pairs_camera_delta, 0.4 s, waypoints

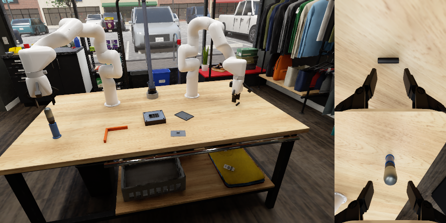R -666 -47 1047, 3 89 45, -90 22 -39, 70. L 511 -100 1431, 3 89 45, -64 37 -67, 57. Camera 629, -4 -89 -45

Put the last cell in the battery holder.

R: position x=+0 y=+0 z=+0 | L: position x=+12 y=+12 z=+1 rotation rx=+0.0 ry=+0.1 rz=-0.3
